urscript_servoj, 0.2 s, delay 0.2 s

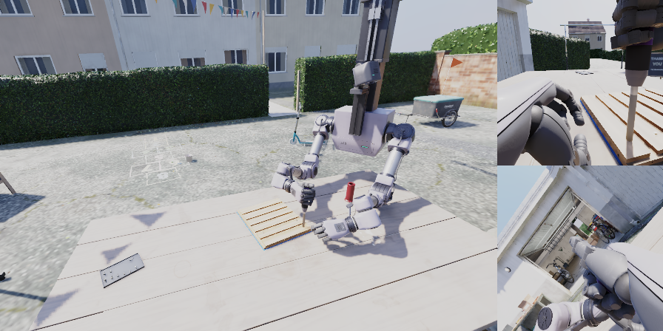R joints 44 -8 73 79 -78 26, 621 56 215, -45 89 1, 89 45 5, 0, tips 65 95 80, 21 35 65, 5 32 60, -11 30 59, -28 42 71. L joints 38 -1 75 52 -67 -12, 683 74 48, 4 -69 -72, -88 31 -35, 3, tips 15 -34 108, 22 -59 109, 5 -44 74, -11 -40 66, -27 -38 59. Torso joints 291. Base. Camera 1440 408 734, -66 -63 -41, -67 74 -5
servoj([0.7740, -0.1344, 1.2816, 1.3869, -1.3557, 0.4591]) # right
rq_move(255) # right
set_thumb([0.065, 0.095, 0.080]) # right
set_index([0.021, 0.035, 0.065]) # right
set_middle([0.005, 0.032, 0.060]) # right
set_ring([-0.011, 0.030, 0.059]) # right
set_little([-0.028, 0.042, 0.071]) # right
servoj([0.6545, -0.0233, 1.3109, 0.9009, -1.1777, -0.2153]) # left
rq_move(247) # left
set_thumb([0.015, -0.034, 0.108]) # left
set_index([0.022, -0.059, 0.109]) # left
set_middle([0.005, -0.044, 0.074]) # left
set_ring([-0.011, -0.040, 0.066]) # left
set_little([-0.027, -0.038, 0.059]) # left
set_torso([0.291])
set_base([0.000, 0.000, 0.0000])

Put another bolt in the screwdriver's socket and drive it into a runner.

servoj([0.7943, -0.1372, 1.3167, 1.3735, -1.3621, 0.5153]) # right
set_thumb([0.064, 0.096, 0.080]) # right
set_index([0.021, 0.037, 0.061]) # right
set_middle([0.005, 0.036, 0.056]) # right
set_ring([-0.011, 0.032, 0.056]) # right
set_little([-0.028, 0.042, 0.070]) # right
rq_move(248) # left
set_thumb([0.015, -0.035, 0.108]) # left
set_index([0.021, -0.059, 0.109]) # left
set_ring([-0.011, -0.040, 0.065]) # left
